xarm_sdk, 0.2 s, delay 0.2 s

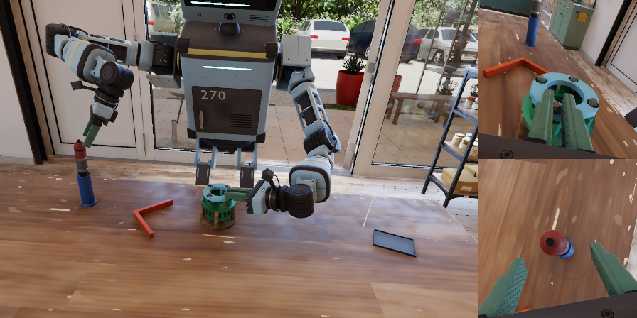R 422 -398 230, 22 -45 -87, -90 -43 0, 72. L 507 43 118, -38 -91 -20, -93 38 3, 10. Base. Camera 1282 64 609, -90 0 -44, -3 100 5
right.set_servo_cartesian([421.6, -398.0, 230.4, -179.9, -29.7, -64.5])
right.set_gripper_position(558)
left.set_servo_cartesian([507.1, 42.8, 117.7, 171.3, -78.5, -103.7])
left.set_gripper_position(81)
base.move(0.0, 0.0, 0.0)

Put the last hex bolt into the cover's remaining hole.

right.set_servo_cartesian([422.3, -398.5, 228.4, -179.9, -29.7, -64.6])
left.set_servo_cartesian([507.1, 42.7, 117.7, 171.0, -78.3, -103.4])
left.set_gripper_position(189)
